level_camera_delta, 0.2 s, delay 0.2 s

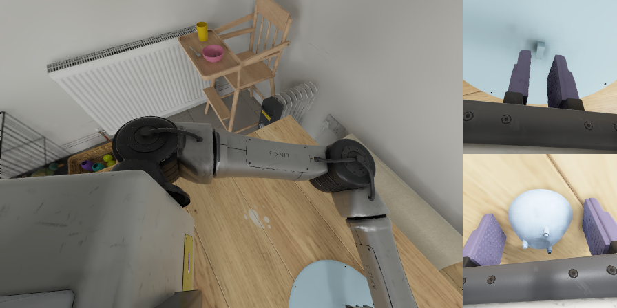R 221 618 -848, 0 100 0, -100 0 1, 88. L 290 585 -148, 0 100 0, -1 0 -100, 22. Base. Camera 632, 0 87 50, 100 0 0

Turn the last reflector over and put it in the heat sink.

R500503500500500500475 L500500500 B500500500
